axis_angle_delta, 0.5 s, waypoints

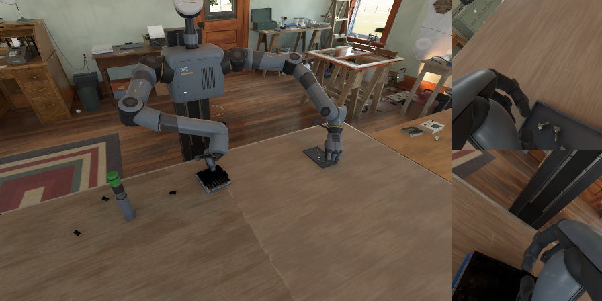R 427 -63 32, 0 0 -100, -100 9 0, 0, tips 17 34 107, 25 56 109, 6 45 64, -14 43 56. L 595 480 24, 0 -1 -100, -87 49 0, 5, tips 17 -31 108, 25 -61 109, 6 -44 75, -13 -40 67. Base. Camera 1181 -288 722, -74 30 -60, 38 92 -2

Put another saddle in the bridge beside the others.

right position: -0.1 -0.1 -0.6; rotation: 0.06 -0.05 1.00 0.5; gripper: 0.0; thumb: 0.2 0.8 -0.4; index: -0.1 -0.7 -0.4; middle: 0.0 0.0 0.0; ring: 0.0 0.0 0.0
left position: 0.0 0.0 0.0; rotation: 0.34 -0.33 -0.88 0.8; gripper: 0.4; thumb: 0.0 0.0 0.0; index: 0.0 0.0 0.0; middle: 0.0 0.0 0.0; ring: 0.0 0.0 0.0
base: 0.0 0.0 0.0
